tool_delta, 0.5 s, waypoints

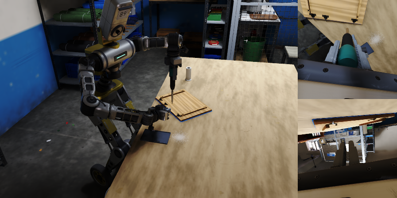R 78 813 1244, 56 28 78, -82 7 57, 8. L 109 622 1288, -1 100 0, 36 1 -93, 36. Base. Camera 888, -2 51 86, 100 4 0

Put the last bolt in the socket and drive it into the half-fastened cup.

R519479430487558473508 L589506509500500501490 B500500500
